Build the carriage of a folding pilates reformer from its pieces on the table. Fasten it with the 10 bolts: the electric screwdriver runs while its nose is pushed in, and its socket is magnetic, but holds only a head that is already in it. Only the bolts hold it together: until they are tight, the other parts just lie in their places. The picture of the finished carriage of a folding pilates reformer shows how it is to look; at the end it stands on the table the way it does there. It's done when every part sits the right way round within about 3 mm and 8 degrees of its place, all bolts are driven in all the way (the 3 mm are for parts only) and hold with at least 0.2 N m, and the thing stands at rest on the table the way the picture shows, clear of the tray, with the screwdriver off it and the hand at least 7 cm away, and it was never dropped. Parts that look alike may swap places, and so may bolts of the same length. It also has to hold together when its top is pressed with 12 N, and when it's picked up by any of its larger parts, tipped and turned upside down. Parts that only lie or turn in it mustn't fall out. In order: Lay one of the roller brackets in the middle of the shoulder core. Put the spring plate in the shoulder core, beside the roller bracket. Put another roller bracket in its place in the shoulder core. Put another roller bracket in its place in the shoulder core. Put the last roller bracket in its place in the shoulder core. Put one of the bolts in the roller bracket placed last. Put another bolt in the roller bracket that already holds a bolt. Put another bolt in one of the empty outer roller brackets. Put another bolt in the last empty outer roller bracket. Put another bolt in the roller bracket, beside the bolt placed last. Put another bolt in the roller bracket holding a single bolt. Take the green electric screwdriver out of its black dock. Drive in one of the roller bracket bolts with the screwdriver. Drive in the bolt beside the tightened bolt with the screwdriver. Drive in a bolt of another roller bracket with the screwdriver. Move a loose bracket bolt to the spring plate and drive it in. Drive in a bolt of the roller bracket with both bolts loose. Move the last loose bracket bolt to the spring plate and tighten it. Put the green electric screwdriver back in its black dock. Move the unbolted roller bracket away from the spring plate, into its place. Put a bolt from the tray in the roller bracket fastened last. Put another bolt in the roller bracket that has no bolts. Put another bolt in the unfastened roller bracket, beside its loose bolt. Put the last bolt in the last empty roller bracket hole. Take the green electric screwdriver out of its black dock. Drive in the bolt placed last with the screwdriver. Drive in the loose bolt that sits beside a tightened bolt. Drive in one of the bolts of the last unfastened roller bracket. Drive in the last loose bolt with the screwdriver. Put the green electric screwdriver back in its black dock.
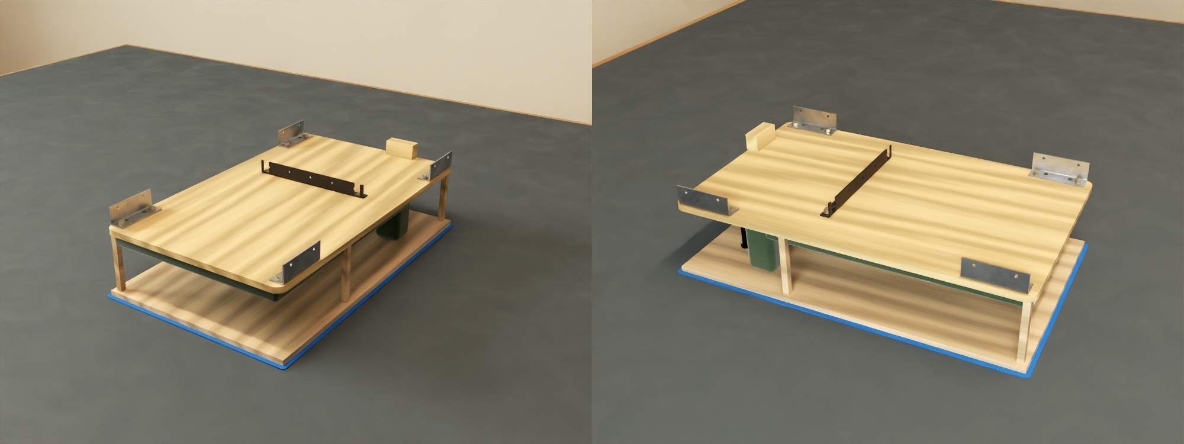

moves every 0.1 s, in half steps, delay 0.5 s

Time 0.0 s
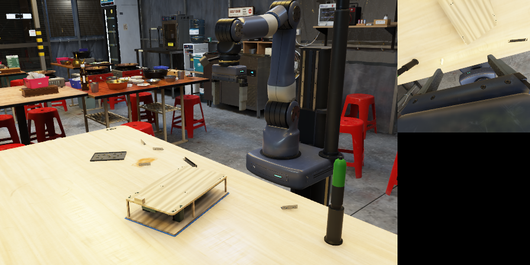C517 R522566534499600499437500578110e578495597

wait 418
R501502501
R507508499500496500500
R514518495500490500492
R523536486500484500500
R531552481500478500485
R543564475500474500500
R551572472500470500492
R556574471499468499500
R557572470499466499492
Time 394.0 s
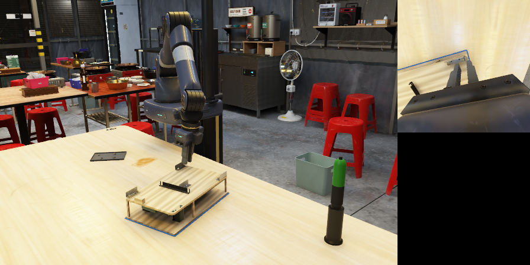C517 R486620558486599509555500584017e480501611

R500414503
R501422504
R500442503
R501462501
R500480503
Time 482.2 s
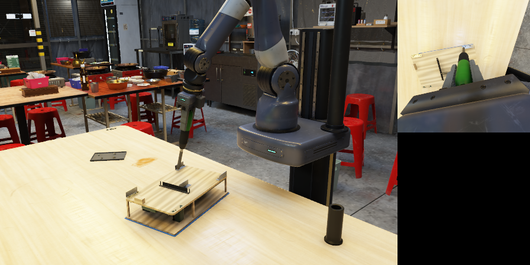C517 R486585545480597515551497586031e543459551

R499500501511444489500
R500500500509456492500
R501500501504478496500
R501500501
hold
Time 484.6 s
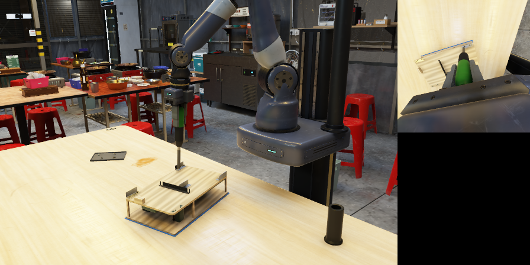C517 R480584551496600502555500584031e536461555

hold
hold
hold
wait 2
R500500500500492500500
R500500503500472500500
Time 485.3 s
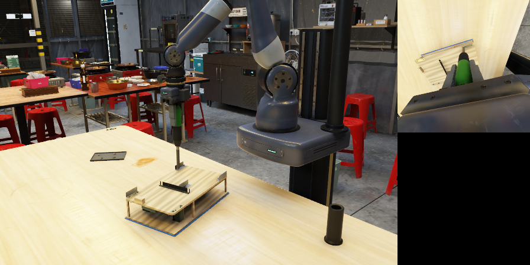C517 R479584552499600499555501584031e534461556

R500500503500452500500
R500502503500444500500
R500502503500458500500
R500502503500510500500
R500502500501558499500
R500500500501576499500
R500500500501580499500
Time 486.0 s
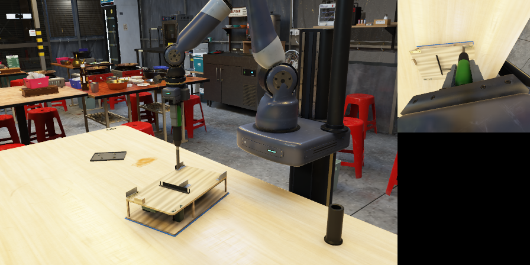C517 R479584552499600499532501595031e534461556

R501500499500578497500
R501500499501560499500
R503500500501508499500
R504500501499460499500
R503500503499444499500
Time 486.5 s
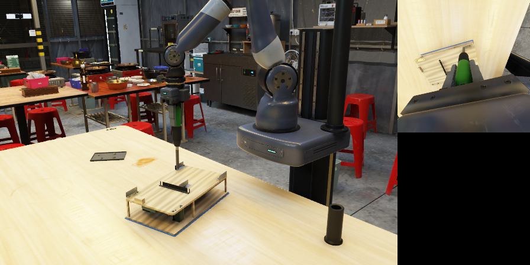C517 R479584552498600500560501580031e534461556

R503500503500450497500
R501500501500470497500
hold
hold
hold
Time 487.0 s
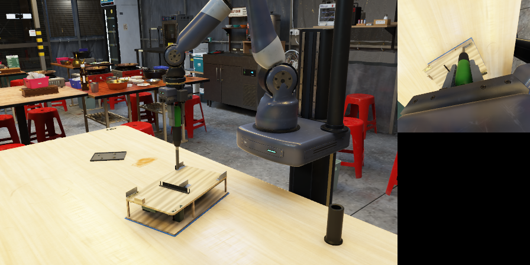C517 R479584552498600499565502576031e534461556

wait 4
R503498500
hold
R501496501
hold
hold
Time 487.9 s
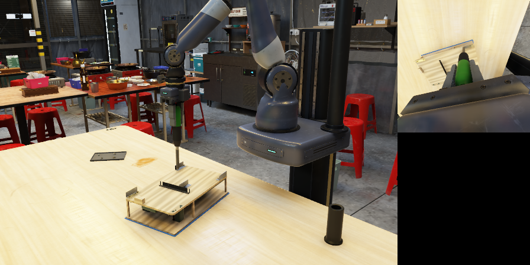C517 R479584552498600499555501584031e534461556

R499496499
R499492499
R499490501
R500490503
R501492501
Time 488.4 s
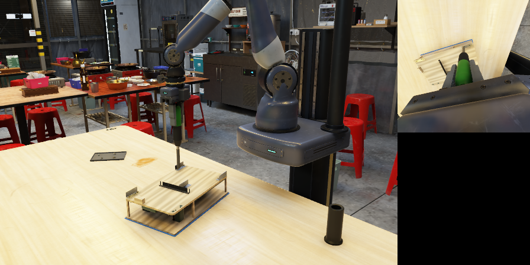C517 R479584552499600499555501584031e534461556

hold
hold
hold
hold
hold
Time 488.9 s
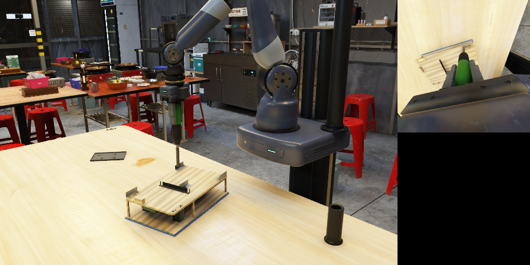C517 R479582552499600499555501584031e535461556

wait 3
R504498504
R507500507
R510500510
R511498511
R508498509
R504498504
hold
hold
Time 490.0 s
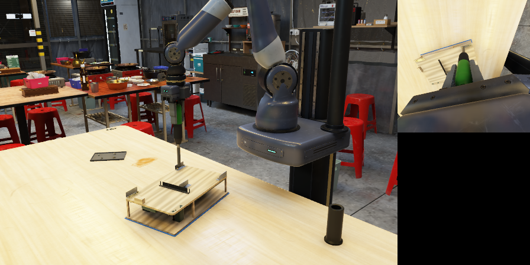C517 R480582553499600499555501584031e536461556

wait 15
R500498497
R496498493504500499500
R489498486509500494500
R485500479510500493500
R483500474513500493500
R482502473514500492500
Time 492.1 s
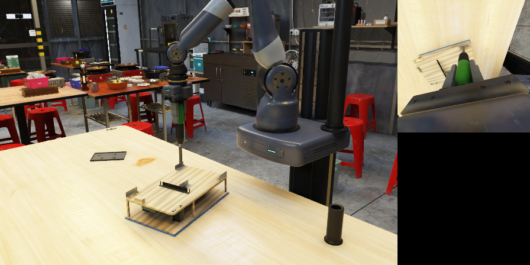C517 R481582554499600499555501584031e537460557

R482502473513500490500
R481502474511500492500
R482500479510500493500
R487500487509500494500
R494502494
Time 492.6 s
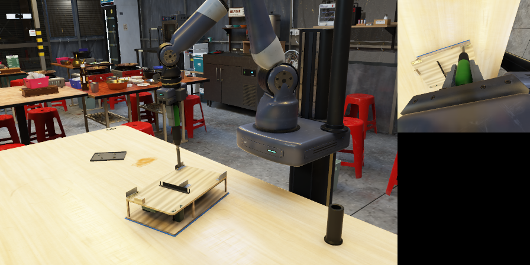C517 R477583549505599509554490583031e532462553

R499502499
hold
R501498501501500499500
hold
hold
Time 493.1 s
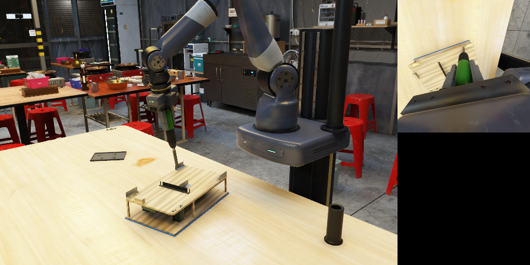C517 R473584543512598519553478582031e523467547

hold
hold
hold
hold
hold
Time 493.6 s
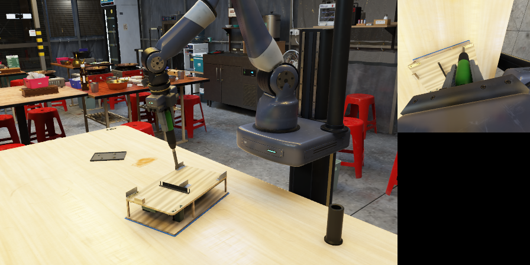C517 R473584543512597519553477581031e522467547

hold
hold
hold
hold
hold
hold
hold
R500500500
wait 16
R503498503
hold
R503496503
R501496501
hold
hold
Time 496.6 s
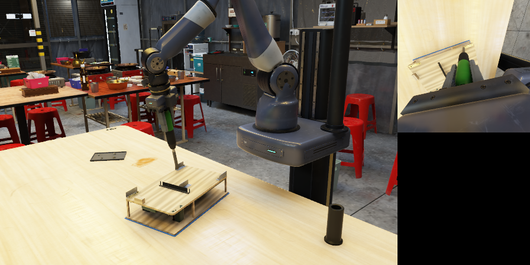C517 R473585543512597519553477581031e522467547

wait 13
R499498501
hold
R501498501
hold
hold
hold
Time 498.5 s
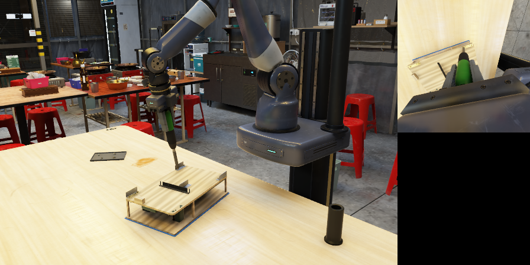C517 R473585544512597519553477581031e522467547

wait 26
R499498501
hold
hold
hold
hold
hold
hold
hold
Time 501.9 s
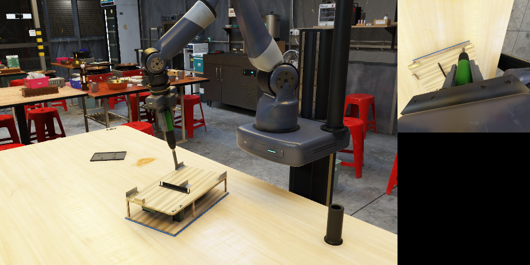C517 R472585544512597519553477581031e522467547

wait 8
R501500501
R504504501
R506506503
R501504501
R500500500
hold
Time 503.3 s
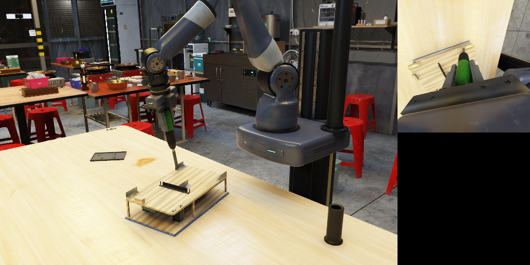C517 R472585544512597519553477581031e522467547

hold
hold
hold
hold
hold
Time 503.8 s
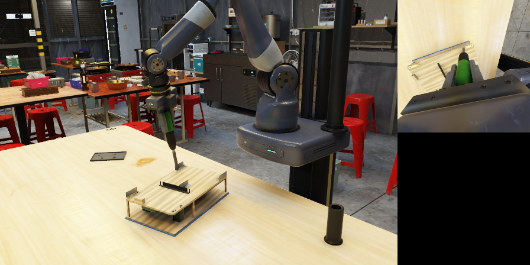C517 R473586544513597519553477581031e522468547

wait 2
R501496504499500501500
R503496506496500504500
R506494509494500506500
R510494513493498507500
R512494516489500508500
R514494517487500510500
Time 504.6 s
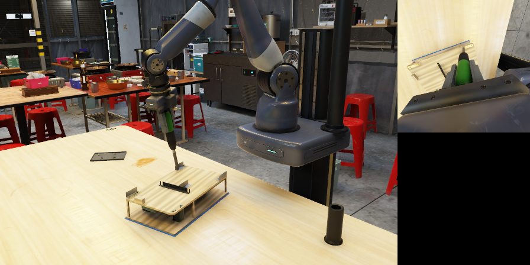C517 R473586544513597519553477581031e522468547

R514496517487500510500
R512496519489500508500
R511498517490500507500
R510498513491500506500
R508498509493500504500
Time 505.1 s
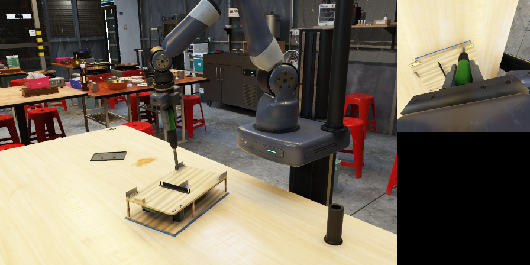C517 R475585547508599512554485583031e526465550

R506498506
R503498503499500501500
R501498501
hold
hold
